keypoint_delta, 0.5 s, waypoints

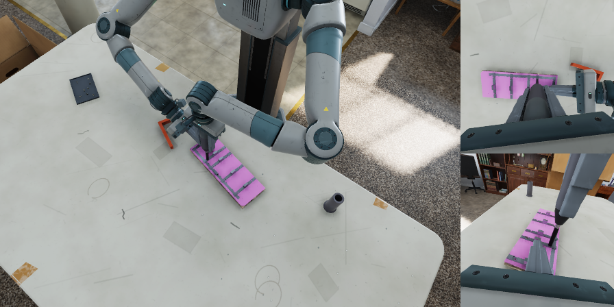R -50 1025 567, 70 48 -53, -60 -1 -80, 0. L -56 917 526, 0 100 1, -80 0 60, 37. Base. Camera 1056, 3 88 47, 100 -3 0

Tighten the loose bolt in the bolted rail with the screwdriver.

R500504500499504502499504502 L505485504529500479470500524 B500500500
